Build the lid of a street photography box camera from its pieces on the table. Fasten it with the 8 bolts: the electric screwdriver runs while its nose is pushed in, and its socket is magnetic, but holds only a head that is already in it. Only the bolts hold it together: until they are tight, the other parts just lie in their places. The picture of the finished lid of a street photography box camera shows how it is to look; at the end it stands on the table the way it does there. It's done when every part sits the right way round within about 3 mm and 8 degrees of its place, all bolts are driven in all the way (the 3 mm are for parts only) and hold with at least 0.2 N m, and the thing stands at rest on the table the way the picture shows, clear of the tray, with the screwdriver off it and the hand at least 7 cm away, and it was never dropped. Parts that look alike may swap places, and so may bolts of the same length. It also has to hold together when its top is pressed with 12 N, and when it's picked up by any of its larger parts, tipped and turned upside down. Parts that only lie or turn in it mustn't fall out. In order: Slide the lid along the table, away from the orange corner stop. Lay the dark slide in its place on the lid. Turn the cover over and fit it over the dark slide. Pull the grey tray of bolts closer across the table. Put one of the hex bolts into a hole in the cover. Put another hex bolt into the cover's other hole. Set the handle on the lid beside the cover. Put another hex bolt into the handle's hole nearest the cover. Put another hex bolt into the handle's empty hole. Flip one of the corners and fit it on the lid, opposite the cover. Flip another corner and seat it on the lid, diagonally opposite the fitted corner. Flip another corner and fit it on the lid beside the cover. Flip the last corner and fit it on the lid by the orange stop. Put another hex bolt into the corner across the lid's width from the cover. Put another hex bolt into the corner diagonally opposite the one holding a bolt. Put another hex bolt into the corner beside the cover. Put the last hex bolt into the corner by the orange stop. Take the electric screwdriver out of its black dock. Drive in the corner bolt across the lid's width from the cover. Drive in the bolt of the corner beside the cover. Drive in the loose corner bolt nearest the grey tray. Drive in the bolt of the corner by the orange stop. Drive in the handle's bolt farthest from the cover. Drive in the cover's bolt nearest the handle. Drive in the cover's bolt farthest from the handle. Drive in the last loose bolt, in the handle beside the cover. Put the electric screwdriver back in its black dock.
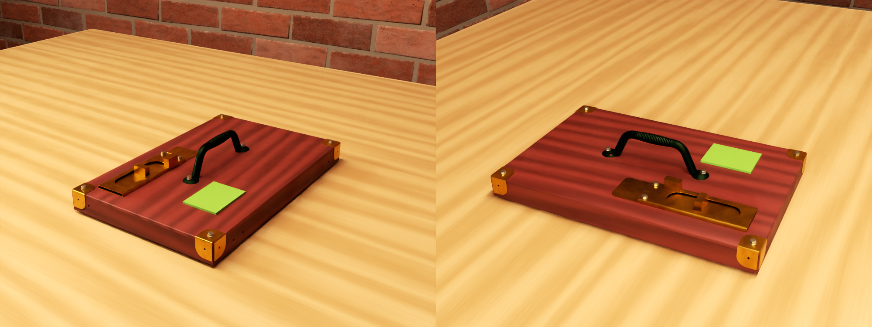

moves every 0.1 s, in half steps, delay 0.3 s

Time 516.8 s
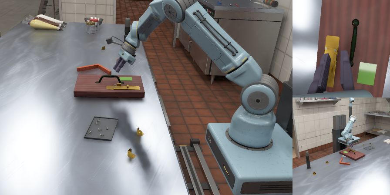C525 R476618571450583476457500590020e534534520

R557500461496462502500
R556500460496462502500
R554502456496460502500
R552504458494462501500
R550504458494462501500
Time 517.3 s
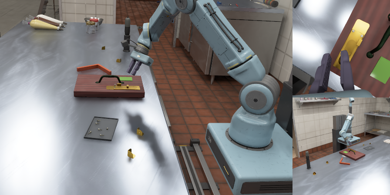C525 R492617561459581458428499569019e543528524

R544504458496462502503
R541504456494460501503
R537504455494460501497
R532504454494462501500
R524502455494462501500
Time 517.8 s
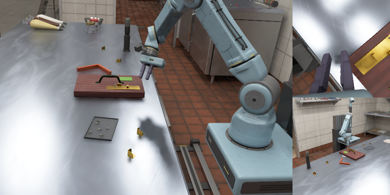C525 R506618549475578443408499539020e549524525

R521504455496462499500
R517504454496462499500
R512506450496462499500
R508508452496462499500
R503508451494462498500
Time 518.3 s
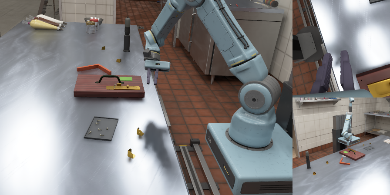C525 R514619537497575434400500504017e549523524

R498508452494462498500
R494508451496462499500
R488506449497462497500
R485506449497462497500
R479508450495462496500
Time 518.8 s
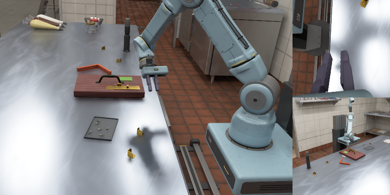C525 R516620523523572434405500468017e545524520

R476508450495462496503
R471510450497464497503
R466508449497462497497
R464508450495462496500
R459510449495462496500
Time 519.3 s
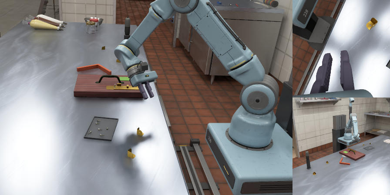C525 R511622510547568444423500436018e537528513

R458512448498464496500
R455512445498462496500
R450514447498462496500
R449514451498464496500
R449514451498462496500
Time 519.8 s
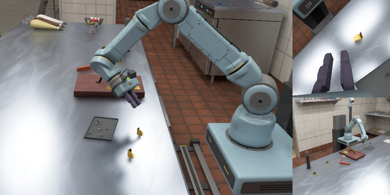C525 R500625496566565462450500413015e526537504

R448514453498462496500
R447516454499462494500
R450516457501464496500
R453516459501464496500
R460516467499464494500
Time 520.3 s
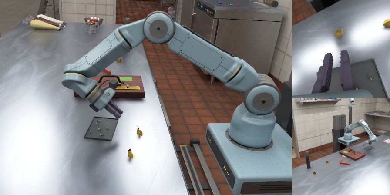C525 R486628482578562488485500401015e514552492

R471518476500468497500
R481520485500474497500
R491524492500484497500
R497530497
R500516503
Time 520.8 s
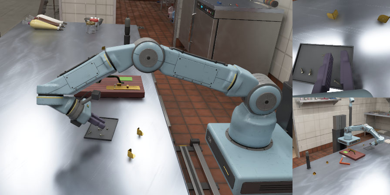C525 R474633472580558515518500402015e507570476

R500506503
hold
hold
hold
hold
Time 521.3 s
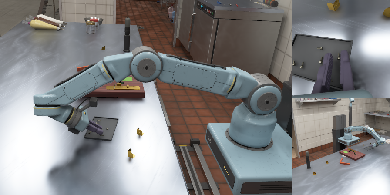C525 R473638471579557521525500403015e506575474

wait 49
R500500500500500500495
R499504502
R498508506
R498512506
R499510502
R500508500
R500508500
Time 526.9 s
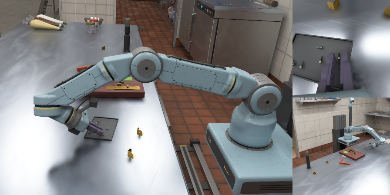C525 R473639472579557521525500403011e505576474

R500506500500502500500
hold
hold
hold
hold
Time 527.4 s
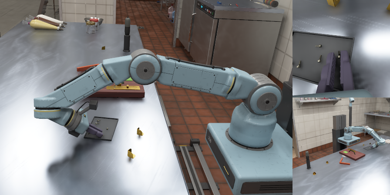C525 R473641472580557520525500403010e505577474

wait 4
R500502500
hold
R499504502
R499504502
R500500500
hold
hold
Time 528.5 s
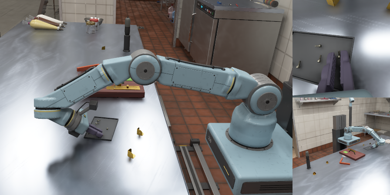C525 R473641472580557520524500403010e505578474

hold
hold
R498500499
hold
hold
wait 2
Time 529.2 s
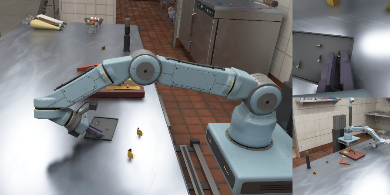C525 R473641472580557520524500403010e505578474

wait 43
R499500502500500500489
hold
hold
hold
hold
hold
hold
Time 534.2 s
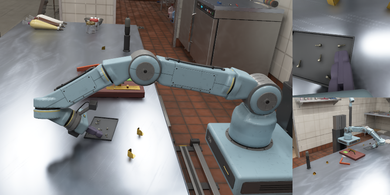C525 R472641472580557520524500403000e505578474

hold
hold
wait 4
R500500500500500500514
R501494498500500500511
R501486498500500500511
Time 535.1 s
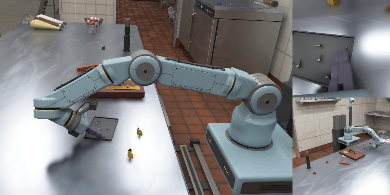C525 R472641472580557520524500403000e505578474

R504484495
R503488493
R501494493
R500498497
hold
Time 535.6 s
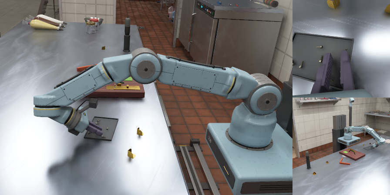C525 R473639472580557520524500403015e505576474

hold
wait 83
R500496500500498500500
R500488500502496501500
R500484500500494503500
R496488502497490503500
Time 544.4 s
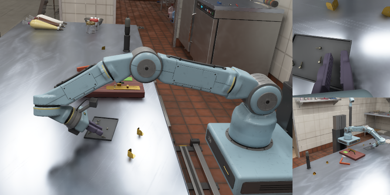C525 R473638471580557520524500403016e505575473

R493490505497484503500
R491486511498476506500
R487480516498472509500
R482476519498468509500
R482474519497466507500
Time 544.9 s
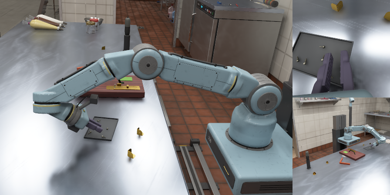C525 R472635471576559526533500405016e506572472

R484472520494464508500
R482470522494464508500
R482472522494466508500
R482472522494466508500
R483472525494466508500
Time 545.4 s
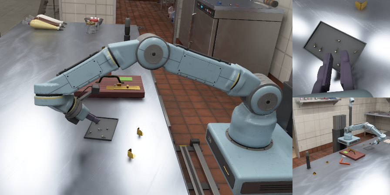C525 R468629477561566545560500420016e510562471

R481470523492464506500
R480470522491464505500e520460526
R480470522491466505500
R480472522491466505500
R481474520492466504500
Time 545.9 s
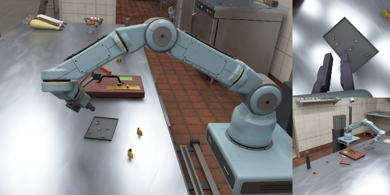C525 R463621483539573557583500444016e515550474

R484476520492468504500
R486478517492470504500
R489480514493472502500
R490486510494478501500
R493492505494484501500
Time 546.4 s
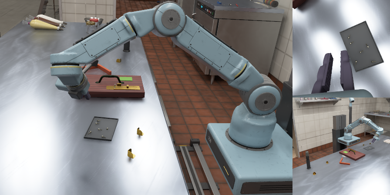C525 R458613489517579559596500473016e520541481

R497496503496488502500
hold
hold
hold
hold
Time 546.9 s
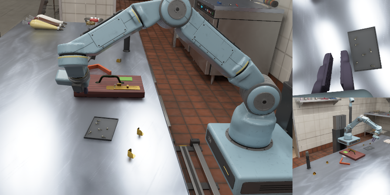C525 R456610491504582557600500492016e524535486

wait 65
R501504498501500498500
R510514498506498499500
R522528495511496499500
R540546489518496500500e497502485
R552562483521496499500
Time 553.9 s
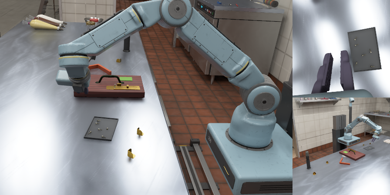C525 R456611491504582558600500493016e524535486

R556568481523494498500
R559570481524494499500
R558570483523494500500
R551562485520494501500
R536544491516496500500e485526475
